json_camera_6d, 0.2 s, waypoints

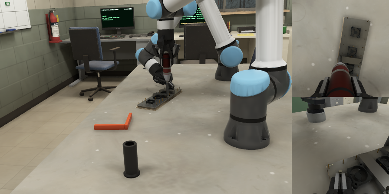R 133 -67 1572, 57 66 -49, -77 23 -59, 2. L 98 -170 1369, 5 95 31, -93 -6 35, 36. Camera 463, -5 -95 -31
{"right": {"position": [0.133, -0.067, 1.572], "rotation": [0.271, -0.718, -0.641, -0.775, 0.232, -0.588], "gripper": 0.002}, "left": {"position": [0.098, -0.170, 1.369], "rotation": [-0.356, 0.304, -0.884, -0.933, -0.065, 0.354], "gripper": 0.036}}

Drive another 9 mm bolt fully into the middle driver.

{"right": {"position": [0.133, -0.066, 1.572], "rotation": [0.273, -0.717, -0.641, -0.774, 0.232, -0.589], "gripper": 0.001}, "left": {"position": [0.095, -0.194, 1.364], "rotation": [-0.356, 0.302, -0.884, -0.933, -0.065, 0.354], "gripper": 0.027}}
